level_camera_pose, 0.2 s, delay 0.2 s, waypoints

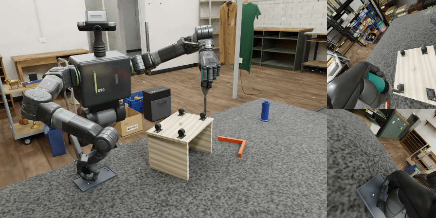R -317 601 827, 0 100 0, -90 0 44, 0, tips 18 39 106, 20 52 108, 7 44 66, -10 42 59, -22 41 54. L 161 285 1009, 0 100 1, -8 -1 100, 29, tips 15 -20 124, 24 -64 126, 6 -64 125, -10 -43 56, -22 -42 51. Base. Camera 600, -2 35 94, 100 4 0
R421650457500600500410500544000t500500500i500500500m500500500r500500500l500500500 L540571502500600501492499600029t500500500i500500500m500500500r500500500l500500500 B500500500

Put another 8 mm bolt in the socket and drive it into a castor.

R421647457501600501410500544000t500502499i500498499r500499500l501499501 L540571502501600501492499600014t502473492i498513496m500511495l501500500
